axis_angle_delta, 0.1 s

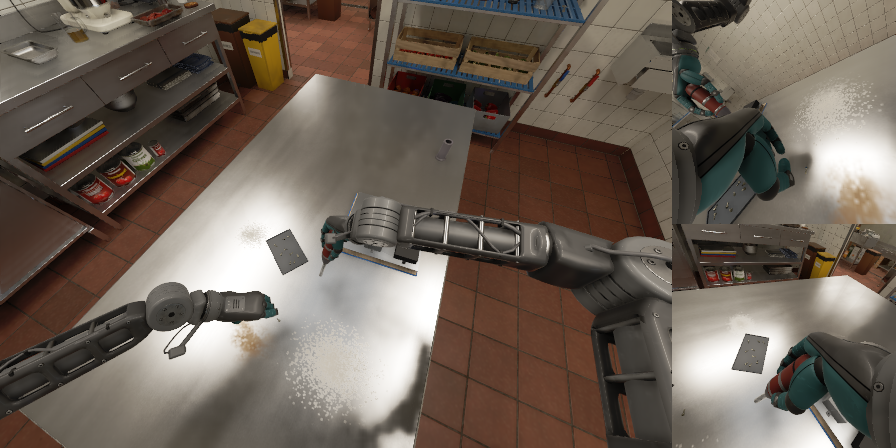R 474 20 949, -28 23 -93, 93 30 -20, 27, tips 15 26 124, 23 68 125, 5 68 126, -11 43 56. L 328 193 846, 5 -14 -99, -16 98 -14, 2, tips 18 -34 106, 18 -59 108, 6 -43 75, -10 -40 66. Base. Head 1 58. Camera 228 1 1477, 52 1 -85, 1 -100 0

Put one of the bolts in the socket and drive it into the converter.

right position: -0.4 0.0 1.3; rotation: -0.74 -0.65 -0.16 9.3; gripper: 1.2; thumb: 0.4 3.1 -1.2; index: -0.2 -1.6 -0.5; middle: 0.0 -1.5 -0.5
left position: 0.3 0.1 -0.5; rotation: -0.06 0.38 0.92 9.2; thumb: 0.0 0.0 0.0; index: 0.0 0.0 0.0; middle: 0.0 0.0 -0.1; ring: 0.0 0.0 0.0
base: 0.0 0.0 0.0
head: 0.1 0.0
